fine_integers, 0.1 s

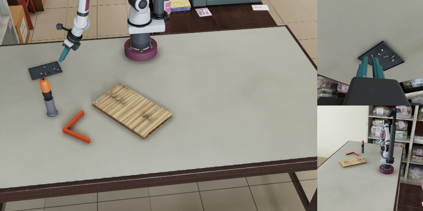R 86 -392 54, -12 -52 -85, 88 -46 16, 10. Camera 1654 -99 1130, -73 8 -67, 12 99 -1
8576,-39248,5371,23249,13424,-5195,1005

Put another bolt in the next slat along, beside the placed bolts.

6845,-41411,4435,21200,16210,-6375,1005
